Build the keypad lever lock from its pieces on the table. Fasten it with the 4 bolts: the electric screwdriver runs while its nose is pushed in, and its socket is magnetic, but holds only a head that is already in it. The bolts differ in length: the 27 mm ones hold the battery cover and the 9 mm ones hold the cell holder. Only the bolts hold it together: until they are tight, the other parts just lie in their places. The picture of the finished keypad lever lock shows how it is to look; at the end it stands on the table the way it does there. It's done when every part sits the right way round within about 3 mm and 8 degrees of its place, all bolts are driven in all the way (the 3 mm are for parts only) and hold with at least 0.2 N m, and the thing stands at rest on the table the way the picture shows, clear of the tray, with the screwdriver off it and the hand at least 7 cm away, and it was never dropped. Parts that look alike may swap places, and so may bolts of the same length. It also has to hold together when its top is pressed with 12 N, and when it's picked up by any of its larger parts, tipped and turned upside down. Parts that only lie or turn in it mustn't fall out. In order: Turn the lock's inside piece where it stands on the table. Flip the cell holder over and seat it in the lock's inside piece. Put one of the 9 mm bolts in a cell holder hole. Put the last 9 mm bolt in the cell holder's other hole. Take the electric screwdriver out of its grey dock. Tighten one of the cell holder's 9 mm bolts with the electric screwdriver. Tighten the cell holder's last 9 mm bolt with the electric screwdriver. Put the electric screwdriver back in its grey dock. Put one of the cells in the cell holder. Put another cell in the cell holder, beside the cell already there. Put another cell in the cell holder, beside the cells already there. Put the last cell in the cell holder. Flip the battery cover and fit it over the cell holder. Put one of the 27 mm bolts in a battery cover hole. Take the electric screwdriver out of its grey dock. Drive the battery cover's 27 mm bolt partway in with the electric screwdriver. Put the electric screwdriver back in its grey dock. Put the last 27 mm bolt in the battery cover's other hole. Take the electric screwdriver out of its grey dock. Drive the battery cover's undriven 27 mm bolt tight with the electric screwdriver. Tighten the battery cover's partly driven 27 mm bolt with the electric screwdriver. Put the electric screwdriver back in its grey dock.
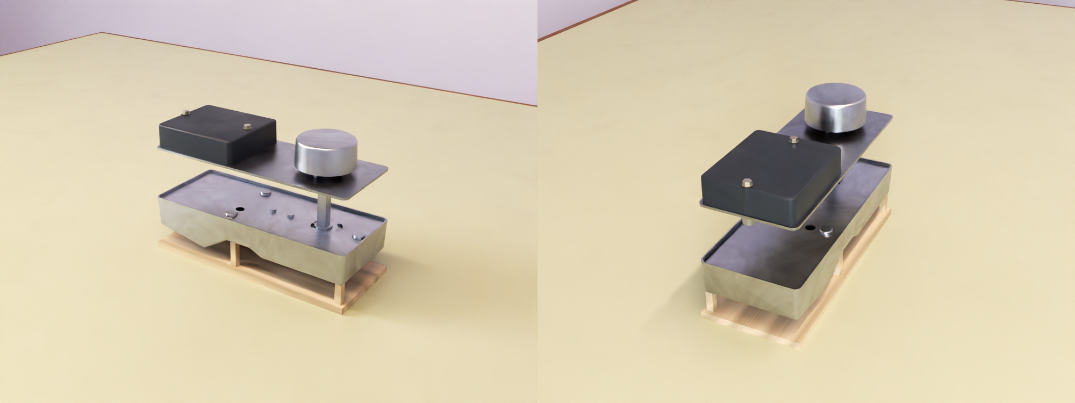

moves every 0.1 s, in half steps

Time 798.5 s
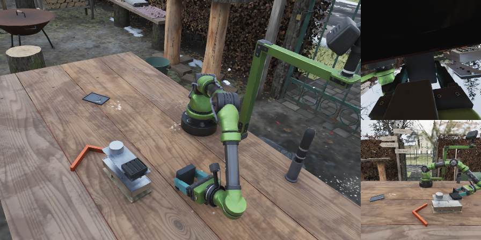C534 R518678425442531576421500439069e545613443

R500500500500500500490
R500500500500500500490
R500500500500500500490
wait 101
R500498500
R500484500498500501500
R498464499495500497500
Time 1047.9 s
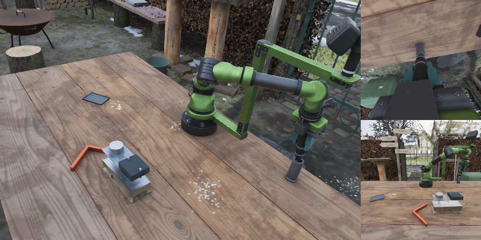C534 R614644436520597516439499580033e530590453

R489484491504500493500
R490484492504500493500
R489482491505500495500
R489476491505500495500
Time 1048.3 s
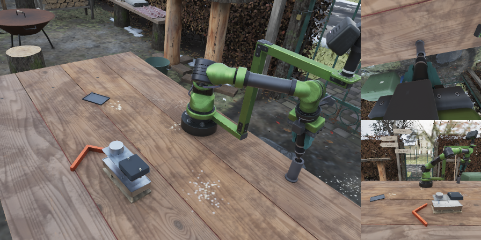C534 R612640434525595520439499579033e526591453

R489470491503500495500
R490468492501500498500
R490466494501500498500
R490464494503500497500
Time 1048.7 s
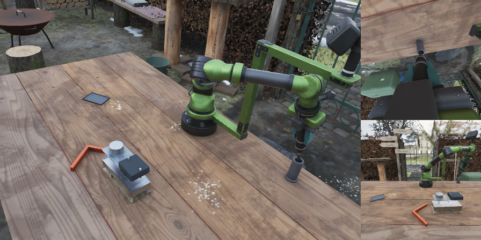C534 R610635432528594522439500579033e525589455

R490466494e497496503
R492470494
R495480495
hold
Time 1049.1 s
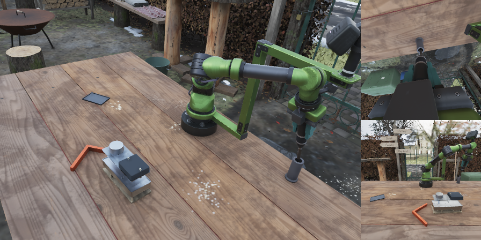C534 R608628431529593523439499579033e525588455

hold
hold
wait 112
R490496492
R475494484
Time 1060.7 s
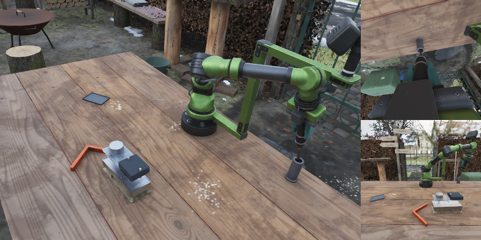C534 R607628431529593523439499579033e525588456

R455492473
R442490464
R435488460500502500500e469502507
R433488458500504500500
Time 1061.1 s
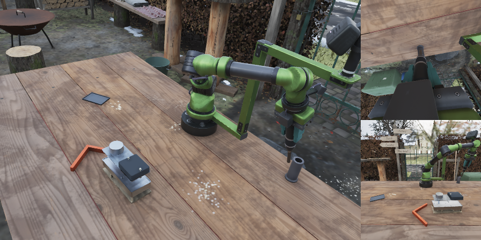C534 R594625422529593522440500580033e519587457

R427484460499510502500
R420480466497516503500
R415474471497524505500
R415470476498532507500e461482533
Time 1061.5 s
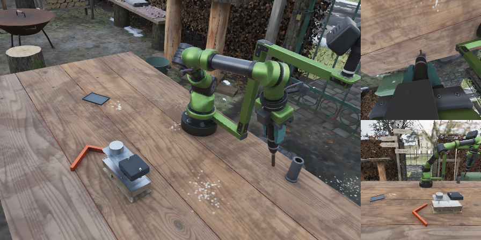C534 R579622416530594518450500586033e511584462

R415468478496534509500
R414470480496534509500
R411470479498536509500
R411470479498536509500e480484532
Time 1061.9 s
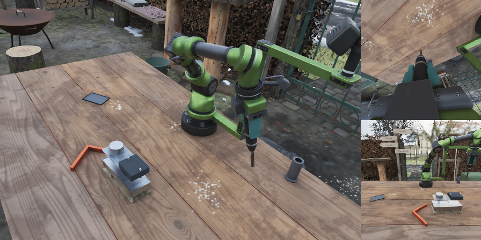C534 R557615410526596507478499598033e505579471

R412474483498536509500
R413476484498536509500
R412480489500536508500
R412482491500534508500
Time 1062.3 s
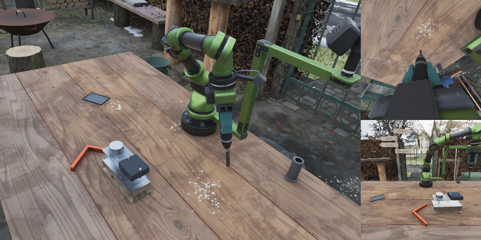C534 R540610407522598500502499600033e502576477

R414484495501534510500e489494520
R414486497501536510500
R415490498502536508500
R413492501502536508500
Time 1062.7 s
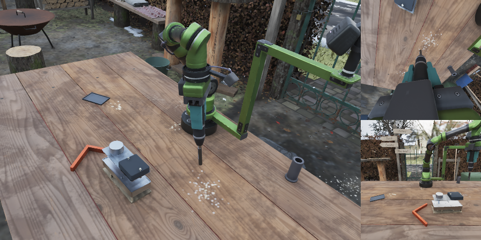C534 R519608406514599496532499595033e500575481

R412496503505536509500
R412498505505534509500
R413498507504534507500
R413500507505536509500e488506501
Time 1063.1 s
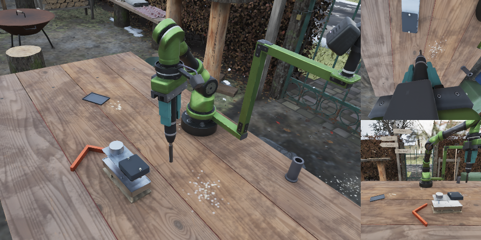C534 R499607408507600497556499583033e499574483

R413502509506536509500
R413504509506534507500
R431514506504526505500
R455532504503518503500
